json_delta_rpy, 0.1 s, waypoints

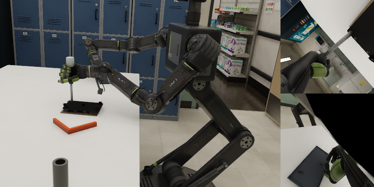R 415 -466 38, -17 -4 -98, -26 97 0, 0, tips 17 36 106, 19 58 108, 6 44 74, -10 40 66, -21 39 60. L 650 1 150, 86 51 -5, -50 86 12, 0, tips 35 -65 102, 20 -39 67, 5 -37 67, -9 -33 63, -22 -31 61. Base. Camera 553 1269 507, -22 -92 -31, -98 21 7

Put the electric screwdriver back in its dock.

{"right": {"position": {"x": 0.0, "y": -0.2, "z": -0.2}, "thumb": {"thumb_x": 0.1, "thumb_y": 0.1, "thumb_z": 0.0}, "index": {"index_x": -0.3, "index_y": -1.2, "index_z": 0.0}, "middle": {"middle_x": -0.1, "middle_y": 0.0, "middle_z": 0.1}, "ring": {"ring_x": 0.0, "ring_y": -1.1, "ring_z": -1.1}, "little": {"little_x": 0.4, "little_y": 0.1, "little_z": -1.5}}, "left": {"position": {"x": 3.9, "y": -0.8, "z": 0.0}, "rotation": {"roll": 0.2, "pitch": 0.0, "yaw": 0.0}, "thumb": {"thumb_x": -1.0, "thumb_y": -2.5, "thumb_z": -1.5}, "index": {"index_x": 1.0, "index_y": -7.0, "index_z": -10.9}, "middle": {"middle_x": 0.9, "middle_y": -7.0, "middle_z": -9.0}, "ring": {"ring_x": -1.3, "ring_y": -10.4, "ring_z": -9.6}, "little": {"little_x": -0.8, "little_y": -11.0, "little_z": -12.1}}, "base": {"forward": 0.1, "left": 0.0, "turn_left": 0.0}}
